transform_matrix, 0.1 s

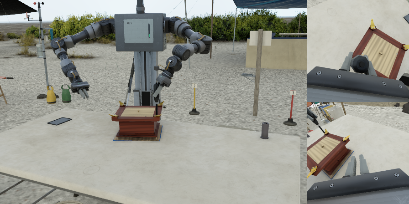R 559 -260 237, 61 61 -50, 71 -71 0, 12. L 640 197 282, 25 -53 -81, -91 -42 0, 31. Base. Camera 2355 507 698, -95 -18 -26, -18 98 -2
right matrix: 0.351 0.707 0.614 0.559 0.354 -0.707 0.612 -0.260 0.867 0.002 -0.498 0.237; gripper: 0.012
left matrix: 0.344 -0.906 0.247 0.640 -0.736 -0.423 -0.529 0.197 0.584 0.000 -0.812 0.282; gripper: 0.031
base: 0.000 0.000 0.000

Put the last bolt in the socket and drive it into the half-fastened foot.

right matrix: 0.350 0.707 0.615 0.560 0.352 -0.708 0.612 -0.260 0.868 0.002 -0.497 0.237
left matrix: 0.343 -0.906 0.247 0.640 -0.735 -0.423 -0.530 0.197 0.585 0.000 -0.811 0.277; gripper: 0.000
